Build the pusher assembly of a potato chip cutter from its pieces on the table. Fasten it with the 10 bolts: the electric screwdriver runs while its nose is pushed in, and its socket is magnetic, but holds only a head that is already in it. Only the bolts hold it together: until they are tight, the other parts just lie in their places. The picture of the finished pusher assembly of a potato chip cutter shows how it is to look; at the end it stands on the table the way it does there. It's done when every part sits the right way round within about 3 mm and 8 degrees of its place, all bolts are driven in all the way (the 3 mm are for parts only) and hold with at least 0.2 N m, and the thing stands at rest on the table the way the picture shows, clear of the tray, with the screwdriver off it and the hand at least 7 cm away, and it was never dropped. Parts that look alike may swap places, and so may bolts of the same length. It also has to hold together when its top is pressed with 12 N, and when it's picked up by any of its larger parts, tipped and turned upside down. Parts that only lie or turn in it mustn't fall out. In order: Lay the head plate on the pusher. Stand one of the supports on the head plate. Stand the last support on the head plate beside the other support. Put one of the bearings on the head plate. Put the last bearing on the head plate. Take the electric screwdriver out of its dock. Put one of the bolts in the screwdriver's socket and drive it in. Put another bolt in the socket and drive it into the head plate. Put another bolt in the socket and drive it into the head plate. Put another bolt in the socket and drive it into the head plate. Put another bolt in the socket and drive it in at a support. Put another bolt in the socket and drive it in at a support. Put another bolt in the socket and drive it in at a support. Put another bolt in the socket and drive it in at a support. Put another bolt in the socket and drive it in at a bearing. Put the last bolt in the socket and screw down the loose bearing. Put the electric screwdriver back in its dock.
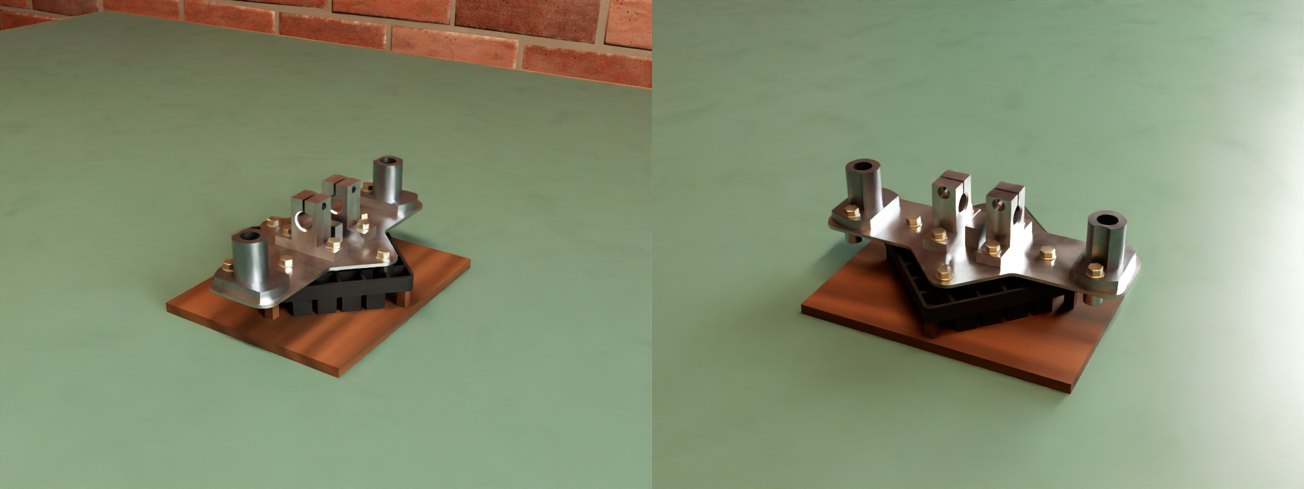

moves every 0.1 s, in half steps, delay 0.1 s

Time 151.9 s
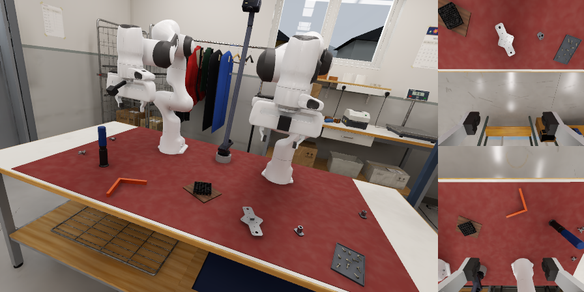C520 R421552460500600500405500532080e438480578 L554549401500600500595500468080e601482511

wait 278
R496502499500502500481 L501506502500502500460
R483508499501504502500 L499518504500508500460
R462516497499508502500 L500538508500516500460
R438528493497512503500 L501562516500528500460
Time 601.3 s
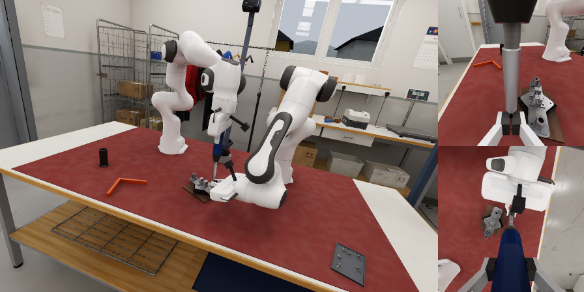C520 R511569445500600500469500405034e455491549 L511614445416518551552500586002e593505473

R498510501
R499512498
R499512498
hold
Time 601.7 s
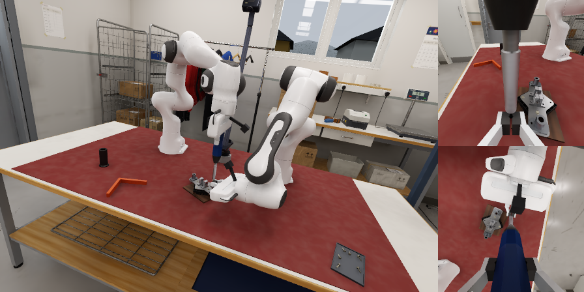C520 R511570445500600500469500405034e455491549 L511615445416518551552500586002e593505473

R498506501
R501504502
R501502502
hold
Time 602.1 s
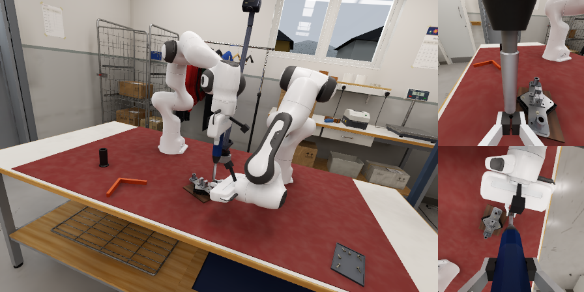C520 R511570445500600500469500405034e455491549 L511614445416518551552500586002e593505473

L500496500
hold
hold
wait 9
R500502500
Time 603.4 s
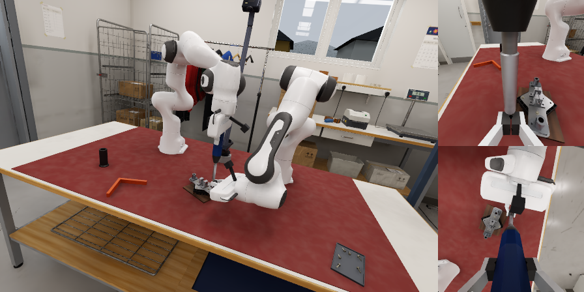C520 R511569445500600500469500405034e455491549 L511614445416518551552500586001e593505473

R501498502
R501492502
R499484502
R500478500
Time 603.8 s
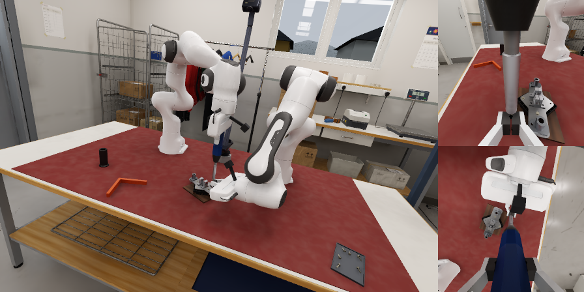C520 R511569446500600500469500405034e455491549 L510614445416518551552500586001e593505474

R499478498
R499486498
L500502500
R500496500
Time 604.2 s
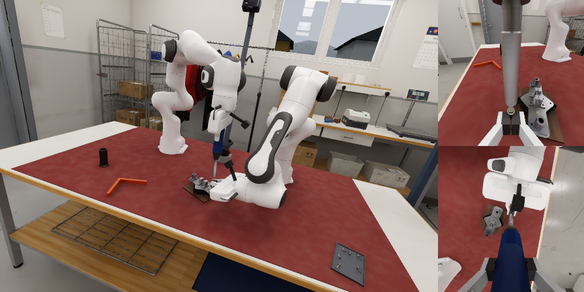C520 R511566445500600500469500405034e455491549 L511614445416518551552500586001e593505474

hold
hold
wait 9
R500500500
R502502499
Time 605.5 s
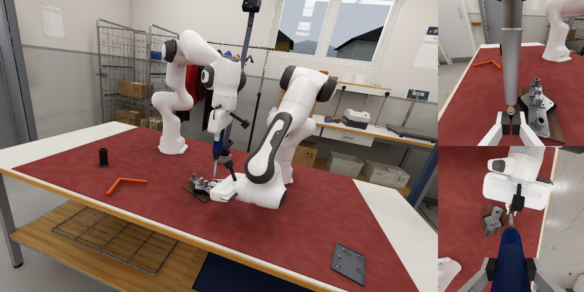C520 R511566446500600500469500405034e455491550 L510614445416518551552500586002e593505473

R502506499
R502510499
R500514500
R500512500
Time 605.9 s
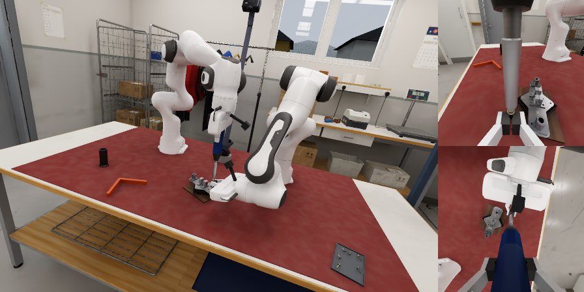C520 R511567445500600500469500405034e455491549 L510614445416518551552500586002e593505473

R500510500
R501508502
R501510502
R500510500
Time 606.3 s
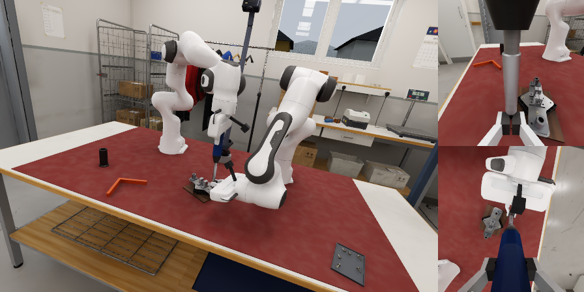C520 R511569445500600500469500405034e455491549 L511614445416518551552500586002e593505473

R500510500
R500506500
R500504500
R500500500
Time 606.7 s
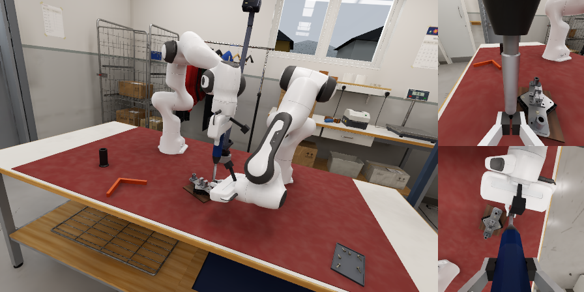C520 R511570445499600500469500405034e455491548 L511615445416518551552500586002e593505473

R500498500
hold
L500498500
hold
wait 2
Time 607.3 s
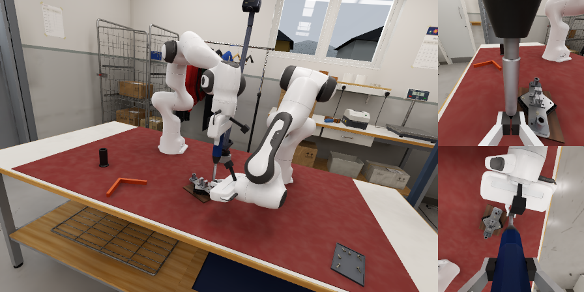C520 R511570445499600500469500405034e455491548 L511614445416518551552500586002e593505473

hold
hold
hold
hold
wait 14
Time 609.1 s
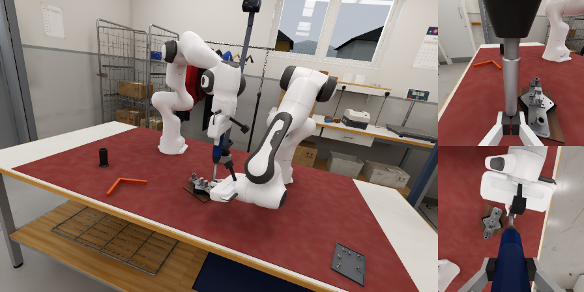C520 R511570445500600500469500405034e455491549 L511614445416518551552500586002e593505473

hold
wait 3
L500500500500500500515
L500500500500500500513
hold
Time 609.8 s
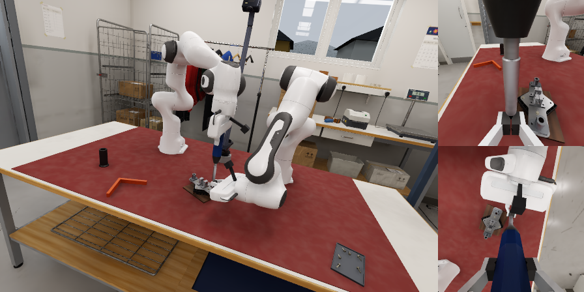C520 R511570445500600500469500405034e455491549 L511614445416518551552500586007e593505473

hold
hold
L500500500
hold
R496496501
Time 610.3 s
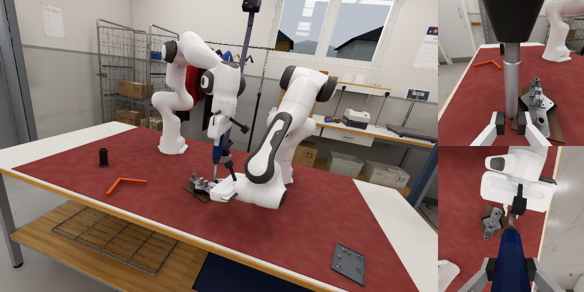C520 R511570445500600500469500405034e455491548 L510614445416518551552500586014e593505473

R493496504 L504500499
R487496512500502500500 L512500497
R487498527500506500500 L522502498
R488500545500510500500 L537508512499502498500
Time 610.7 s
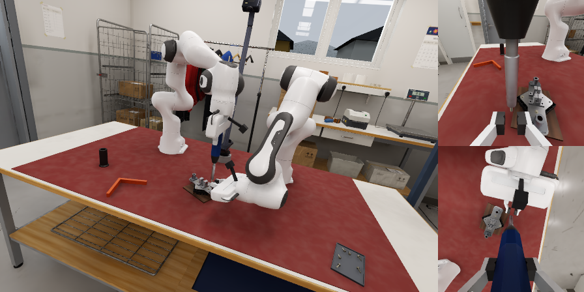C520 R509570447500600500467500405034e455491550 L512614445416518551552500586014e593505473

R496506564500514500500 L544516531499504498492
R503512580500518500500 L538522551498506499500
R506518590502522499500 L521526563497508497500
R502518593502520499500 L497528561
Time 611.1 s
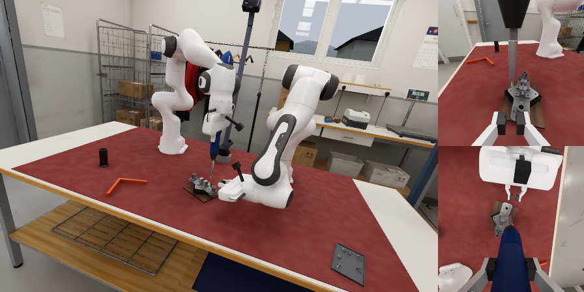C520 R508573462500600499456500410034e452486560 L520618453417519553554500584005e595503475

R498520586502516499500 L481530549
R498524571501512502500 L473528535
R496532551502510501500 L475522520
R498538528 L482514509
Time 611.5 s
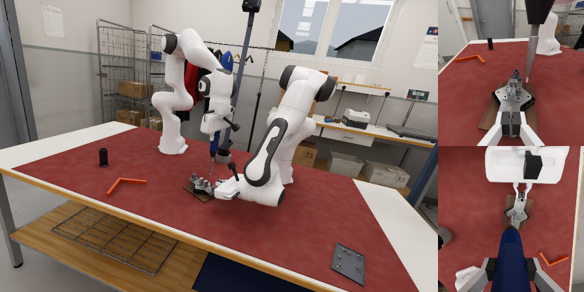C520 R508578478500600500446500416034e449482571 L516624462418520554555500583003e592505474

R499542511 L491506505
R501540502500500500500
R500534500
R500524500
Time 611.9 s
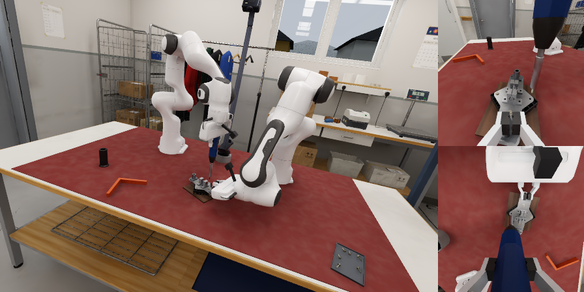C520 R508587481500600500445500417034e450482570 L514625463419520554556500583003e591506473

R499512498
R499504498
hold
L500500500500502500500
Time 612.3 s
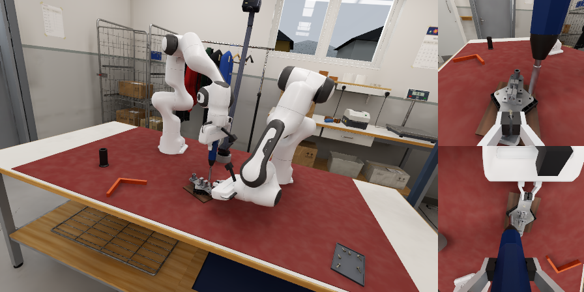C520 R508590481500600500445500417034e450483568 L514625463419520554555500583003e591506473

hold
hold
hold
hold
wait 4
